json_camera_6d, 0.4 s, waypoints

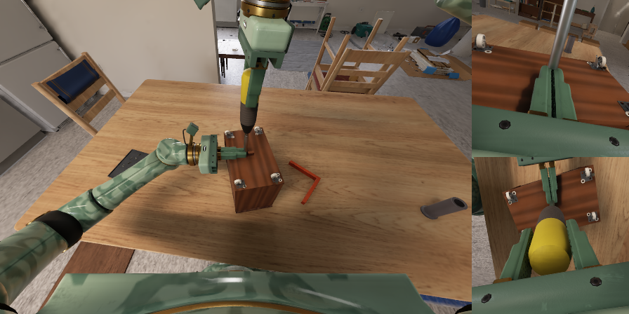R 26 -125 310, -10 60 80, -13 -80 58, 37. L 18 -12 465, 100 -2 5, 5 81 -59, 2. Base. Head 0 54. Camera 563, 0 -59 -81
{"right": {"position": [0.026, -0.125, 0.310], "rotation": [-0.986, 0.051, -0.156, -0.133, -0.802, 0.582], "gripper": 0.037}, "left": {"position": [0.018, -0.012, 0.465], "rotation": [0.029, -0.590, -0.807, 0.049, 0.807, -0.588], "gripper": 0.002}, "base": [0.000, 0.000, 0.000], "head": [0.000, 0.941]}

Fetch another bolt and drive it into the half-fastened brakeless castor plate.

{"right": {"position": [0.026, -0.125, 0.310], "rotation": [-0.986, 0.049, -0.159, -0.134, -0.801, 0.583], "gripper": 0.000}, "left": {"position": [0.018, -0.012, 0.466], "rotation": [0.029, -0.590, -0.807, 0.049, 0.807, -0.588], "gripper": 0.010}, "base": [0.000, 0.000, 0.000], "head": [0.000, 0.939]}
